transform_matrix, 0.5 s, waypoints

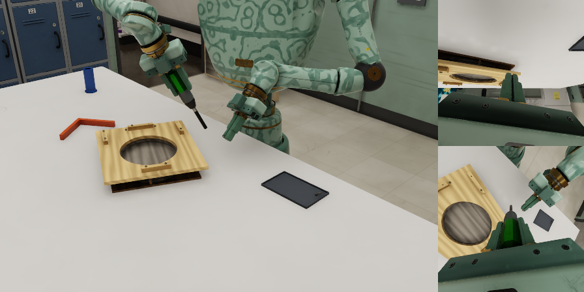R 438 -67 988, -33 32 -89, -32 85 43, 30. L 386 48 847, 65 -29 -70, 54 82 16, 2. Base. Camera 1433 482 1402, -81 -36 -46, -40 91 0
right matrix: -0.887 -0.321 -0.332 0.438 -0.426 0.846 0.321 -0.067 0.178 0.426 -0.887 0.988; gripper: 0.030
left matrix: -0.530 0.544 0.651 0.386 0.486 0.824 -0.292 0.048 -0.695 0.161 -0.701 0.847; gripper: 0.002
base: 0.000 0.000 0.000

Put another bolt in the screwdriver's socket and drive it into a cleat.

right matrix: -0.858 -0.241 -0.453 0.477 -0.455 0.767 0.454 -0.032 0.238 0.595 -0.768 0.975; gripper: 0.016
left matrix: -0.530 0.544 0.651 0.386 0.486 0.823 -0.293 0.048 -0.695 0.161 -0.701 0.846; gripper: 0.000
